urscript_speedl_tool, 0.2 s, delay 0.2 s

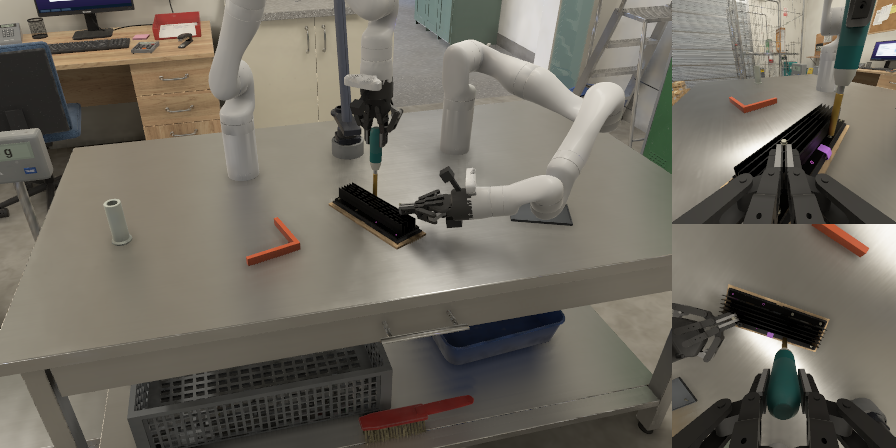R 84 567 1274, 1 100 -1, -83 1 55, 31. L 161 711 1168, -96 20 22, 22 0 98, 2. Camera 778, -1 54 84, 100 2 0

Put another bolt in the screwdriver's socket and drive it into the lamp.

speedl(in_tool([-0.009, 0.001, -0.054, 0.00, 0.00, 0.00]), a=5) # right
rq_move(255) # right
speedl(in_tool([0.000, 0.000, 0.000, 0.00, 0.00, 0.00]), a=5) # left
rq_move(252) # left
